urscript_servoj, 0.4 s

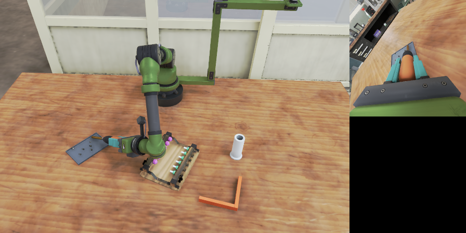R joints 7 53 12 87 -97 118 -40, 381 -159 76, -48 -78 -41, -65 63 -44, 32. Camera 1109 109 884, -74 -4 -68, -6 100 0
servoj([0.1207, 0.9276, 0.2080, 1.5199, -1.6898, 2.0637, -0.7054])
rq_move(168)

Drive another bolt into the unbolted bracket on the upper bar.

servoj([0.0567, 0.9357, 0.1823, 1.4529, -1.6875, 2.1314, -0.7756])
rq_move(213)
